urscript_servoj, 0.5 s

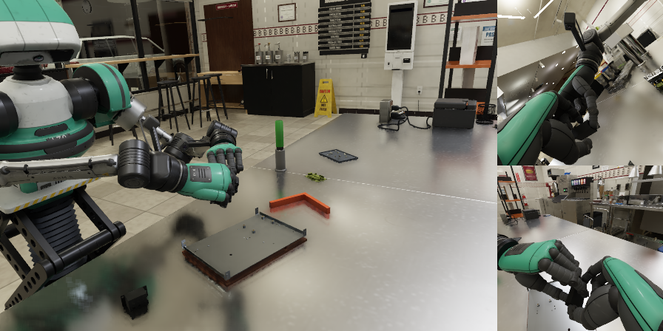R joints 92 28 -86 70 123 -40 0, 620 50 189, -26 60 -75, 83 55 15, 17, tips 16 25 124, 16 68 125, 7 45 63, -10 43 56, -22 42 51. L joints 41 31 -25 99 78 -42 -38, 615 58 189, 44 -49 -75, -41 63 -66, 16, tips 15 -25 124, 15 -69 126, 7 -43 74, -10 -40 66, -21 -40 59. Torso joints 206. Base. Camera 1054 -490 484, -52 79 -32, 84 54 -6
servoj([1.6044, 0.4832, -1.4960, 1.2170, 2.1543, -0.6906, -0.0044]) # right
rq_move(211) # right
set_thumb([0.016, 0.025, 0.124]) # right
set_index([0.016, 0.068, 0.125]) # right
set_middle([0.007, 0.045, 0.063]) # right
set_ring([-0.010, 0.043, 0.056]) # right
set_little([-0.022, 0.042, 0.051]) # right
servoj([0.7219, 0.5341, -0.4344, 1.7281, 1.3611, -0.7378, -0.6583]) # left
rq_move(213) # left
set_thumb([0.015, -0.025, 0.124]) # left
set_index([0.015, -0.069, 0.126]) # left
set_middle([0.007, -0.043, 0.074]) # left
set_ring([-0.010, -0.040, 0.066]) # left
set_little([-0.021, -0.040, 0.059]) # left
set_torso([0.206])
set_base([0.000, 0.000, 0.0000])

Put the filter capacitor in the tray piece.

rq_move(252) # right
set_thumb([0.017, 0.041, 0.120]) # right
set_index([0.018, 0.052, 0.120]) # right
set_middle([0.007, 0.044, 0.063]) # right
set_little([-0.021, 0.041, 0.052]) # right
servoj([0.7212, 0.5351, -0.4344, 1.7300, 1.3599, -0.7380, -0.6565]) # left
rq_move(237) # left
set_thumb([0.015, -0.031, 0.124]) # left
set_index([0.016, -0.061, 0.126]) # left
set_middle([0.006, -0.043, 0.074]) # left
set_little([-0.021, -0.039, 0.059]) # left
